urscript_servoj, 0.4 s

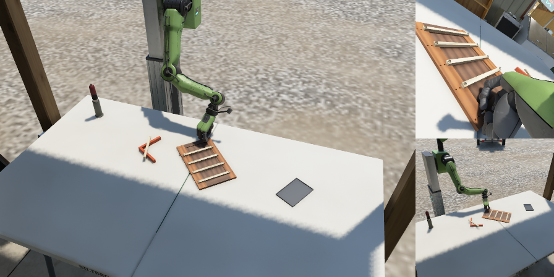R joints 2 36 77 -91 106, 357 -529 13, 0 -1 -100, -37 -93 1, 0, tips 11 38 105, 25 52 107, 6 44 76, -10 41 68. Torso joints 763. Base. Camera 821 -1827 1197, -25 72 -65, 95 32 -1
servoj([0.0408, 0.6264, 1.3354, -1.5942, 1.8494])
rq_move(255)
set_thumb([0.011, 0.038, 0.105])
set_index([0.025, 0.052, 0.107])
set_middle([0.006, 0.044, 0.076])
set_ring([-0.010, 0.041, 0.068])
set_torso([0.763])
set_base([0.000, 0.000, 0.0000])

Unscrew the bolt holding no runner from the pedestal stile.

servoj([0.0402, 0.6272, 1.3345, -1.5918, 1.8500])
rq_move(248)
set_thumb([0.017, 0.034, 0.105])
set_index([0.020, 0.059, 0.107])
set_ring([-0.010, 0.041, 0.067])
set_base([0.000, 0.000, 0.0002])
